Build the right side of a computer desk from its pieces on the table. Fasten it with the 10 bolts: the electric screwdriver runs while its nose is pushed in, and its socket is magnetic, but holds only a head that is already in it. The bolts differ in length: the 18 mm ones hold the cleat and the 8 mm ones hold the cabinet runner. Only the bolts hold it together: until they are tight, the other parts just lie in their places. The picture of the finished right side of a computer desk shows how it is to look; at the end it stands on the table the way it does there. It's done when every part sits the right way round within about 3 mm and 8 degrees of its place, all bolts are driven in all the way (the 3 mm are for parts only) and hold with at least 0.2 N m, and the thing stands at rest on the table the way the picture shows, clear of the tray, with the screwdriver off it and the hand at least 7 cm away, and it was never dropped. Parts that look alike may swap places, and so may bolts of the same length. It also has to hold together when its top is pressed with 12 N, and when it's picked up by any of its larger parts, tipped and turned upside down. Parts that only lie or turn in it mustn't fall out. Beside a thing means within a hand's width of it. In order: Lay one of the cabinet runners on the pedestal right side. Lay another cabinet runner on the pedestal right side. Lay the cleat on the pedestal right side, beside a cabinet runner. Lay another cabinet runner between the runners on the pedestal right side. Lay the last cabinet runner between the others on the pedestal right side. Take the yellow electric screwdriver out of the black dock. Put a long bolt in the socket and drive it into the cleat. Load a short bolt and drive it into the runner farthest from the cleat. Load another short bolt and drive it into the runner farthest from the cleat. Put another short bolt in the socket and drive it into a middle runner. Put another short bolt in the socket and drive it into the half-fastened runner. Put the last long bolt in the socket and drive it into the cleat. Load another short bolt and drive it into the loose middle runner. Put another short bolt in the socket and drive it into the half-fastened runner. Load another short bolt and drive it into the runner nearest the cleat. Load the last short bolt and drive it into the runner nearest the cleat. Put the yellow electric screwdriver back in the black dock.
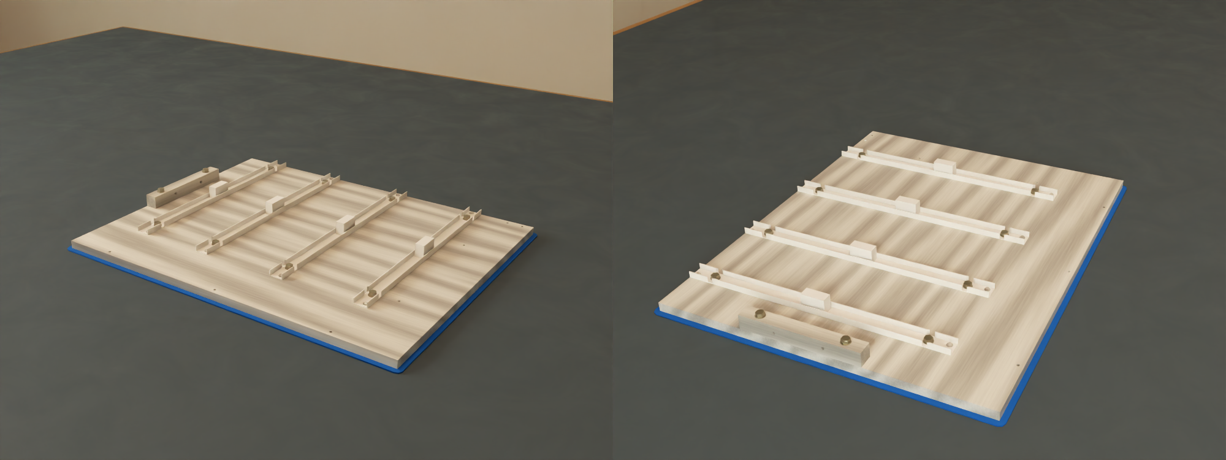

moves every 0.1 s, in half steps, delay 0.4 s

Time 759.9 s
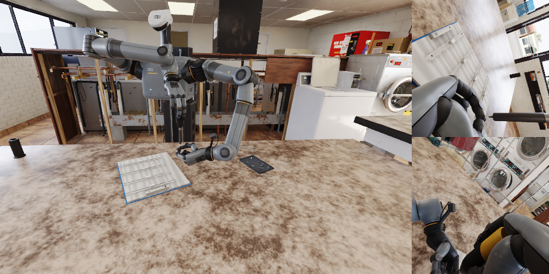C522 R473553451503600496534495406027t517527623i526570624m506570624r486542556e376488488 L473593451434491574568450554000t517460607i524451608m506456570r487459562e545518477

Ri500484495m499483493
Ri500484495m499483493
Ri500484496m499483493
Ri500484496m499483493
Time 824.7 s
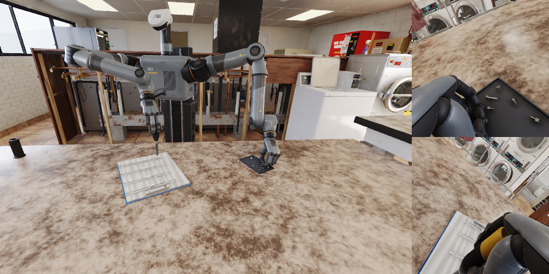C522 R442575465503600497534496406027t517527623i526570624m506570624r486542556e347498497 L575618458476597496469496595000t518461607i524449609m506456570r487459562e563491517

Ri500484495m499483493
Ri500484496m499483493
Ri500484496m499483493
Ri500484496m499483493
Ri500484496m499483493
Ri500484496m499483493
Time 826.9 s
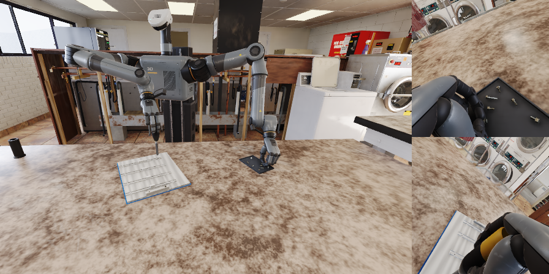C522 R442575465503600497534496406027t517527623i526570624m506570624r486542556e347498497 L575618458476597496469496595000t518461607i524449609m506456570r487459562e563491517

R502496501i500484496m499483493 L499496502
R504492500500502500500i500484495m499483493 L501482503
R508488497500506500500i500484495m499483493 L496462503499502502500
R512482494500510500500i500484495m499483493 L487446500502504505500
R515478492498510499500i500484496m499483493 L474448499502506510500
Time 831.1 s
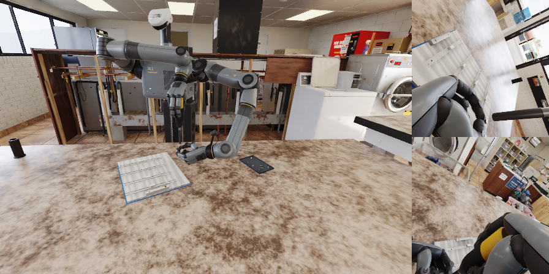C522 R473553452501600494472495404027t517527623i526570624m506570624r486542556e391490486 L472594451430497571564455562000t517461607i524450609m506456570r487459562e553525488

Ri500484495m499483493
Ri500484495m499483493
Ri500484495m499483493
Ri500484496m499483493
Ri500484496m499483493
Ri500484496m499483493
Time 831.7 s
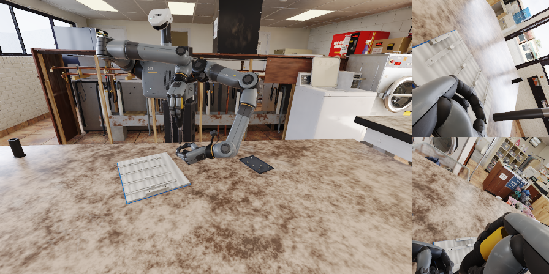C522 R473553452501600494472495404027t517527623i526570624m506570624r486542556e391490486 L472594451430497571565455562000t517461607i524450609m506456570r487459562e553525488

Ri500484496m499483493
Ri500484496m499483493 Lt501498499
Ri500484495m499483493
Ri500484495m499483493
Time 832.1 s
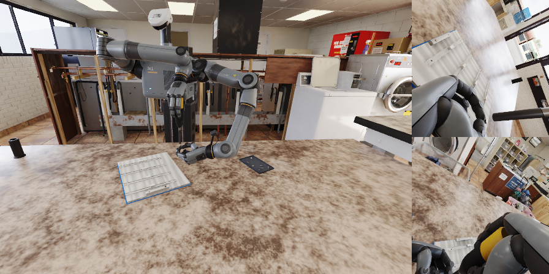C522 R473553452501600494472495404027t517527623i526570624m506570624r486542556e391490486 L472594451430497571565455562000t517461607i524450609m506456570r487459562e553525488

Ri500484495m499483493 Lt501499500
Ri500484496m499483493
Ri500484496m499483493
Ri500484496m499483493
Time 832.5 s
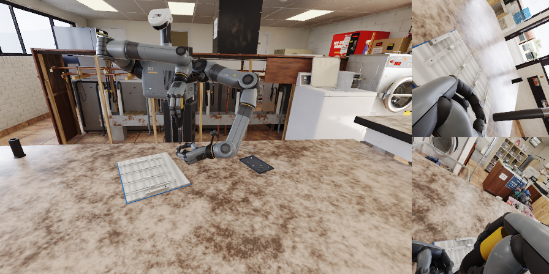C522 R473553452501600494472495404027t517527623i526570624m506570624r486542556e391490486 L472594451430497571564455562000t518461607i524450609m506456570r487459562e553525488

Ri500484496m499483493
Ri500484496m499483493
Ri500484495m499483493
Ri500484495m499483493
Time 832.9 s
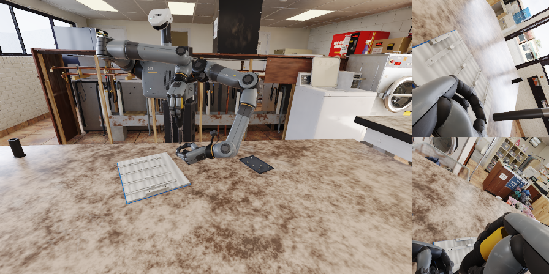C522 R473553452501600494472495404027t517527623i526570624m506570624r486542556e391490486 L472594451430497571564455562000t518461607i524450609m506456570r487459562e553525488

Ri500484496m499483493
Ri500484496m499483493
Ri500484496m499483493
Ri500484495m499483493
Ri500484495m499483493
R501502503i500484496m499483493
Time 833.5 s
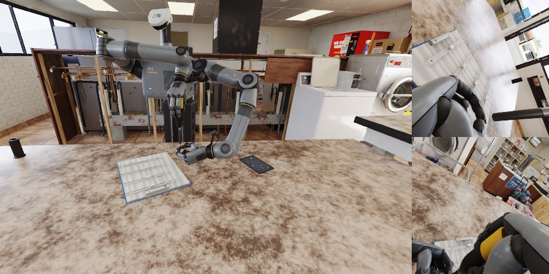C522 R473553452501600494472495404027t517527623i526570624m506570624r486542556e391490486 L472594451430497571564455562000t518461607i524450609m506456570r487459562e553525488

R505510504i500484496m499483493
R505512504i500484496m499483493
R501510503i500484496m499483493 L500498500
R499506502i500484496m499483493
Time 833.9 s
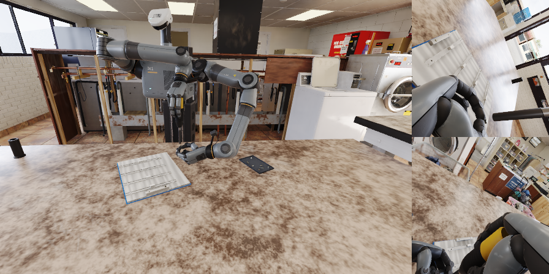C522 R473553452501600494472495404027t517527623i526570624m506570624r486542556e391491486 L472594451430497571564455562000t518461607i524450609m506456570r487459562e553525488

R497502501i500484495m499483493
R498502499i500484495m499483493
R501502498i500484496m499483493
Ri500484496m499483493
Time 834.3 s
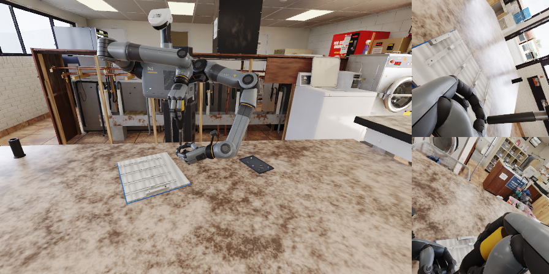C522 R474556452501600494472495404027t517527623i526570624m506570624r486542556e392492485 L472594451430497571564455562000t518461607i524449609m506456570r487459562e553525488

R503500504500496500500i500484496m499483493 Lt500499500
R499498506500494500500i500484496m499483493
R494498504500494500500i500484496m499483493
Ri500484496m499483493
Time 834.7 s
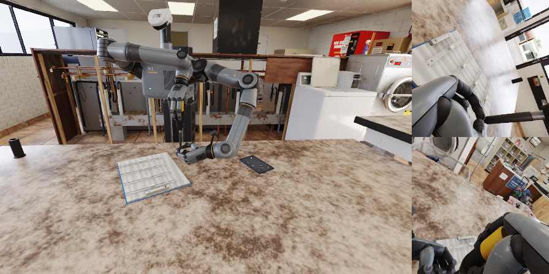C522 R474556452501600494472495404027t517527623i526570624m506570624r486542556e392492485 L472594451430497571564455562000t517461607i524449609m506456570r487459562e553525488

R501500498500496500500i500484495m499483493
Ri500484495m499483493
R503500504i500484496m499483493
R500500504498502499500i500484496m499483493
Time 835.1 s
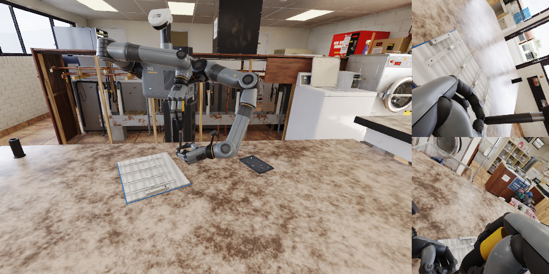C522 R473556453501600495476495403027t517527623i526570624m506570624r486542556e391492485 L472594451430497571565455562000t516461607i524449609m506456570r487459562e553525488

R497500501498504499500i500484496m499483493
R497500496500506500500i500484496m499483493
R502500496500506500500i500484496m499483493
R503500499500506500500i500484495m499483493
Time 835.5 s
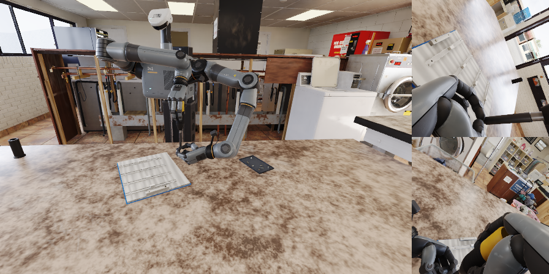C522 R474556453501600495477495403027t517527623i526570624m506570624r486542556e391492485 L472594451430497571565455562000t516461607i524449609m506456570r487459562e553525488

R500500504500508500500i500484495m499483493
R496498505500508500500i500484495m499483493
R496498500500506500500i500484496m499483493
R497500496500504500500i500484496m499483493
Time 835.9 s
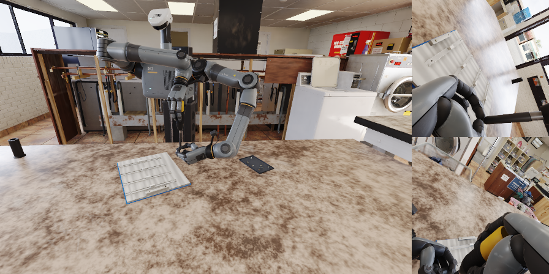C522 R474556452501600494473495404027t517527623i526570624m506570624r486542556e392492485 L472594451430497571564455562000t516461607i524449609m506456570r487459562e553525488

R504500497i500484496m499483493
R505500503i500484496m499483493
R500498504i500484496m499483493
Ri500484495m499483493
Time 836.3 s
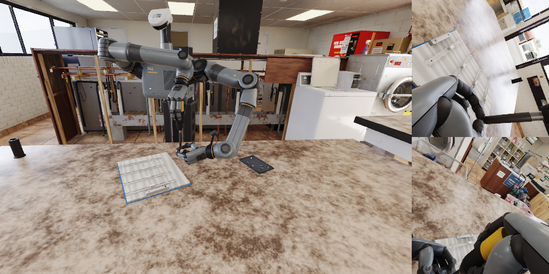C522 R473556452501600494468495405027t517527623i526570624m506570624r486542556e393492485 L472594451430497571565455562000t516461607i524449609m506456570r487459562e553525488

R498500499500498500500t505534486i500484495m499483493
R499500497500494500500i500484496m499483493
R500500500500494500500i500484496m499483493
R500500504500494500500i500484496m499483493
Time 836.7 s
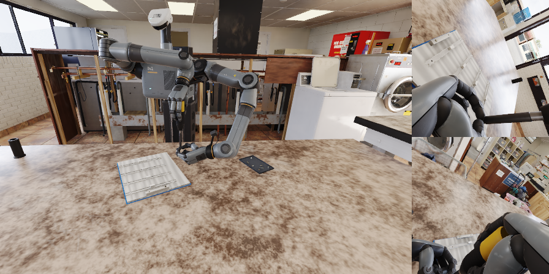C522 R474556452501600494467495406027t517527623i526570624m506570624r486542556e393492485 L472594451430497571565455562000t516461607i524449609m506456570r487459562e553525488

Ri500484495m499483493
R499498502i500484495m499483493
R500496500i500484496m499483493
R500492500t504534486i500484496m499483493
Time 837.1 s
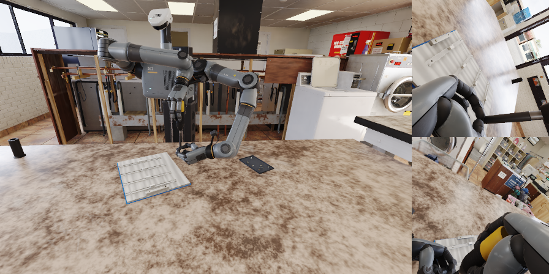C522 R474556452501600494471495404027t517527623i526570624m506570624r486542556e392492485 L472594451430497571565455562000t516461607i524449609m506456570r487459562e553525488

R499486502i500484496m499483493
R497484501i500484496m499483494
R496482498i500484496m499483494 Li500502499
R496484498i500483495m499483493
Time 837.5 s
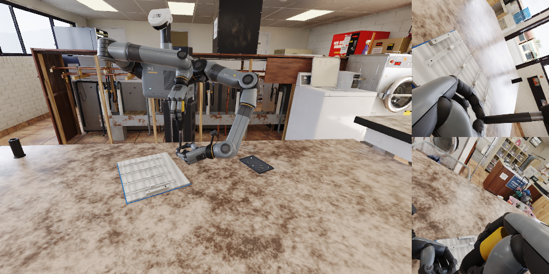C522 R474556452501600495472495404027t517527623i526570624m506570623r486542556e392492485 L472594451430497571565455562000t516461607i524449609m506456570r487459562e553525488

R495490497i500483495m499482493
Ri500483495m499482493
Ri500483496m499483493
Ri500483496m499483493
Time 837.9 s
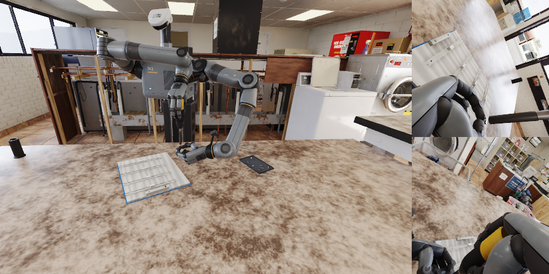C522 R473553452501600495472495404027t517527623i526571624m506570624r486542556e391490486 L472593451430497571565455562000t517461607i524449609m506456570r487459562e553525488

Ri500483496m499483493
Ri500483495m499483493
Ri500483495m499483493
Ri500483495m499483493
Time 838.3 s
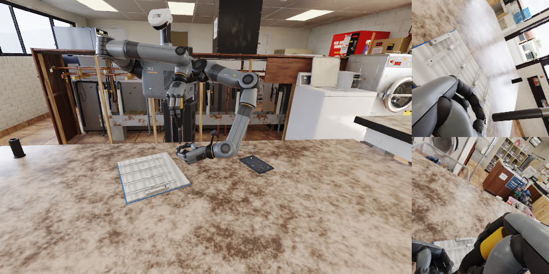C522 R473553452501600495472495404027t517527623i526571625m506570624r486542556e391490486 L472594451430497571565455562000t517461607i524449609m506456570r487459562e553525488

Ri500483495m499483493 L499500502
Ri500483495m499483493
Ri500483495m499483493
Ri500483495m499483493 L500500500
Ri500483495m499483493
Ri500483495m499483493
Ri500483495m499483493
Ri500483495m499483493
Ri500483495m499483493
Ri500483495m499483493
Ri500483495m499483493
Ri500483495m499483493
Ri500483495m499483493
Ri500483495m499483493
Ri500483495m499483493
Rt503533486i500483495m499483493
Ri500483495m499483493
Ri500484495m499482492
Ri500484496m499482493
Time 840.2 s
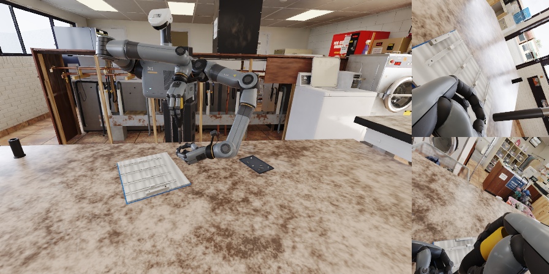C522 R473553452501600495472495404027t517527623i526570625m506570624r486542556e391490486 L472594451430497571565455562000t517461607i524449609m506456570r487459562e553525488

Ri500484496m499482493
Ri500484496m499482493
Rt505533486i500484495m499482492
Ri500483495m499482492
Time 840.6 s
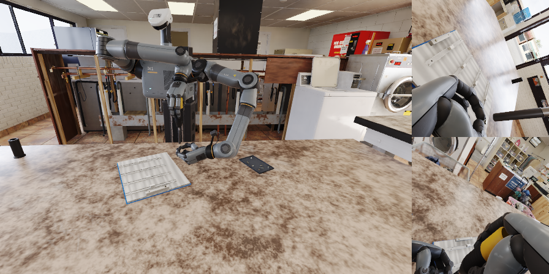C522 R473553452501600495472495404027t516527623i526570625m506570624r486542556e391490486 L472594451430497571564455562000t517461607i524449609m506456570r487459562e553525488

Ri500484495m499482492
Ri500484496m499482493
Ri500484495m499483493
Ri500484495m499483493
Ri500484495m499483493
Ri500484496m499483493
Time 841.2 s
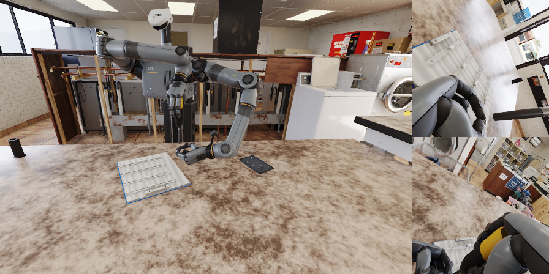C522 R473553452501600495472495404027t517527623i526570624m506570624r486542556e391490486 L472594451430497571564455562000t517461607i524449609m506456570r487459562e553525488

Ri500484496m499483493
Ri500484496m499482493
Ri500483496m499482493
Ri500483496m499482493
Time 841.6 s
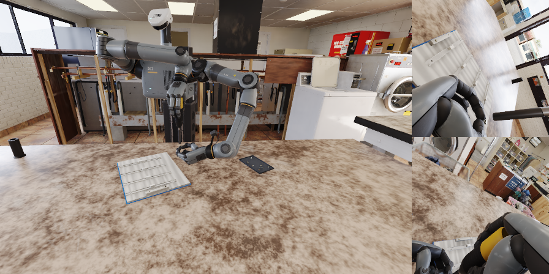C522 R473553452501600495472495404027t517527623i526570624m506570624r486542556e391490486 L472594451430497571564455562000t517461607i524449609m506456570r487459562e553525488

Ri500483496m499482493
Ri500483495m499482493
Ri500483495m499482493
Ri500483495m499482492
Ri500484495m499482492
Ri500484495m499482492
Ri500484495m499483493
Ri500484495m499483493
Ri500484496m499483493
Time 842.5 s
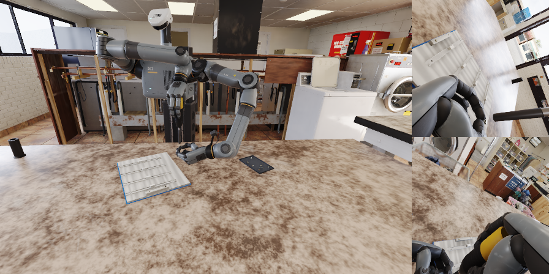C522 R473553452501600495472495404027t517527623i526570625m506570624r486542556e391490486 L472594451430497571564455562000t517461607i524449609m506456570r487459562e553525488

Ri500484496m499482493
Ri500484496m499482493
Ri500483496m499482493
Ri500483496m499482493
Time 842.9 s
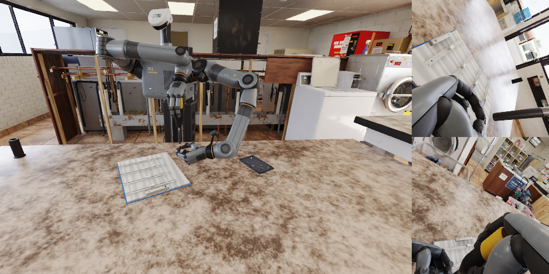C522 R473553452501600495472495404027t517527623i526570624m506570624r486542556e391490486 L472594451430497571564455562000t517461607i524449609m506456570r487459562e553525488

Rt505533486i500483495m499482492
Ri500483495m499482492
Ri500483495m499482493
Ri500484495m499483493
Ri500484495m499483493
Ri500483495m499483493
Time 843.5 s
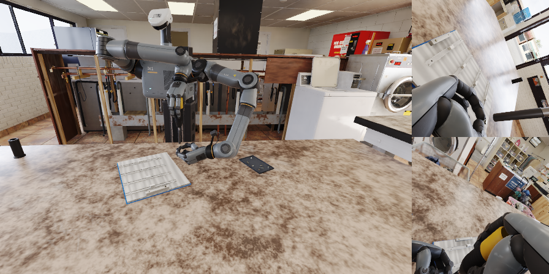C522 R473553452501600495472495404027t517527623i526570625m506570624r486542556e391490486 L472594451430497571564455562000t517461607i524449609m506456570r487459562e553525488

Ri500483495m499483493
Ri500483495m499483493
Ri500483495m499483493
Ri500483495m499483493
Ri500483495m499483493
Ri500483495m499483493
Ri500483495m499483493
Ri500483495m499483493
Ri500483495m499483493
Ri500483495m499483493
Ri500483495m499483493
Ri500483495m499483493
Ri500483495m499483493
Ri500483495m499483493
Ri500483495m499483493
Ri500483495m499483493
Ri500483495m499483493
Rt504533486i500483495m499483493
Ri500483495m499483493
Ri500483495m499483493
Ri500483495m499483493
Ri500483495m499483493
Ri500483495m499483493
Ri500483495m499483493
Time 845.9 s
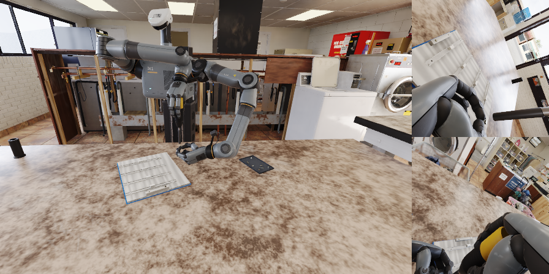C522 R473553452501600495472495404027t517527623i526570624m506570624r486542556e391490486 L472594451430497571564455562000t517461607i524449609m506456570r487459562e553525488

Ri500483495m499483493
Ri500483495m499483493
Ri500483495m499483493 L499500502503500499500
Ri500483495m499483493 L501500503509500500500
Ri500483495m499483493 L501500503513498500500
Ri500483495m499483493 L501500503516498499500
Ri500483495m499483493 L501500503513498500500
Ri500483495m499483493 L502500501507500499500
Rt503533486i500483495m499483493 L502500501503500499500
Ri500483495m499483493
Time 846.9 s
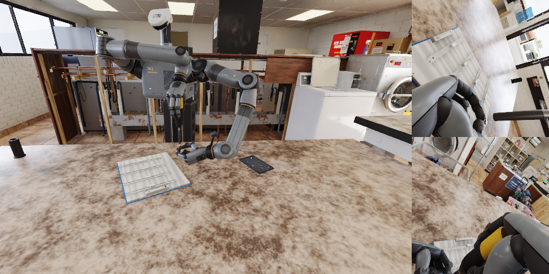C522 R473553452501600495472495404027t517527623i526570624m506570624r486542556e391490486 L473594451429492570564451559000t517461607i524449609m506456570r487459562e553525488

Ri500483495m499483493 L499500502
Ri500484496m499482493
Ri500484496m499482493
Ri500484496m499482493
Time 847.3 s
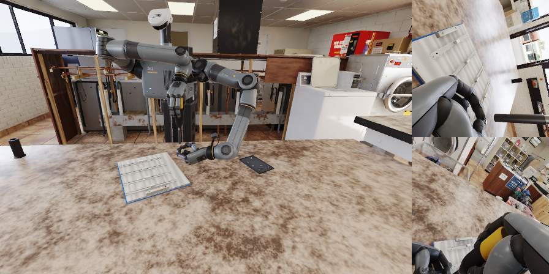C522 R473553452501600495472495404027t517527623i526570624m506570624r486542556e391490486 L473594451429489569563447557000t517461607i524449609m506456570r487459562e552525488

Ri500483496m499482493
Rt505533487i500483496m499482493
Ri500483495m499482492
Ri500483495m499482492
Ri500483495m499482493
Rt504534486i500484495m499483493
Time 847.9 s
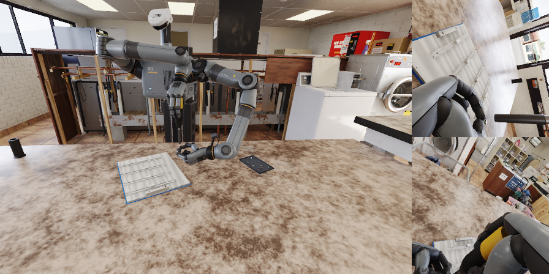C522 R473553452501600495472495404027t516527623i526570625m506570624r486542556e391490486 L473594451429489569563447557000t517461607i524449609m506456570r487459562e552525488

Ri500484495m499483493
Ri500484495m499483493
Ri500484495m499483493
Ri500484495m499483493
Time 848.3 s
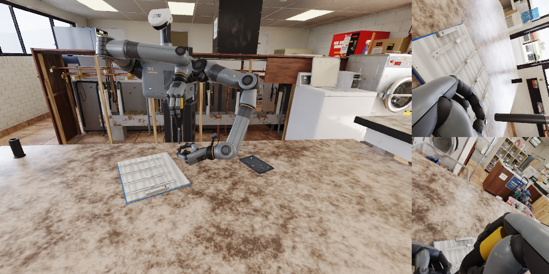C522 R473553452501600495472495404027t517527623i526570625m506570624r486542556e391490486 L473594451429489569563447557000t517461607i524449609m506456570r487459562e552525488

Ri500484496m499483493
Ri500484496m499483493
Ri500484496m499483493
Ri500483495m499483493
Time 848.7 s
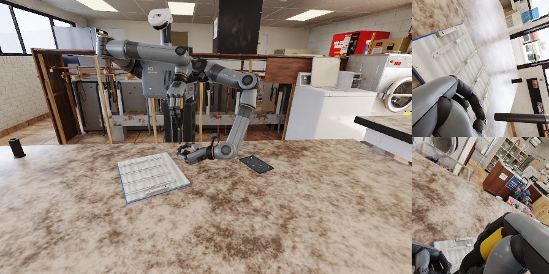C522 R473553452501600495472495404027t517527623i526570624m506570624r486542556e391490486 L473594451429489569563447557000t517461607i524449609m506456570r487459562e552525488

Ri500483495m499483493
Ri500484495m499483493
Ri500484495m499483493
Ri500484496m499483493
Rt505534486i500484496m499483493
Ri500484496m499483493
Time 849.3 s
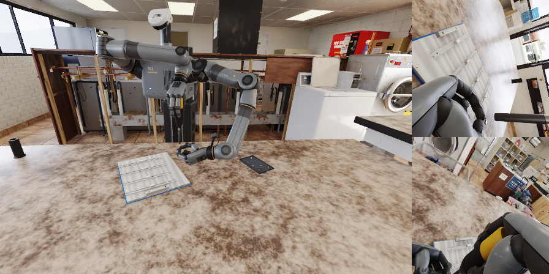C522 R473553452501600495472495404027t517527623i526570624m506570624r486542556e391490486 L473594451429489569563447557000t517461607i524449609m506456570r487459562e552525488

Ri500483495m499483493
Ri500483495m499483493
Ri500483495m499483493
Ri500484495m499483493
